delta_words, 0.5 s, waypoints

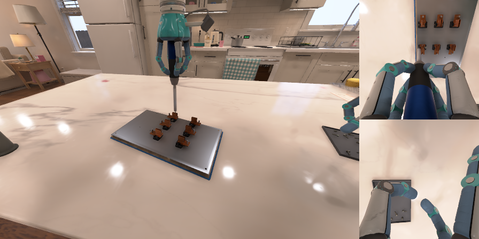R 419 172 213, -15 99 -1, -29 -3 96, 12, tips 0 -13 111, 94 0 110, 0 13 111, -95 0 110. L -16 78 376, 1 100 -1, 33 -1 -94, 23, tips 0 19 122, 18 0 122, 0 -18 121, -19 0 122. Base. Camera 262, 0 56 83, 100 0 0

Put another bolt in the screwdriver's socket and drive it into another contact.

R right 56 down 21 away 3 tipnear 2 cw 31 tipright 8 close 1t500500500i502500498m500500501r498500498 L right 0 close 15t500472482i461500468m499538469r540500462 B500500500
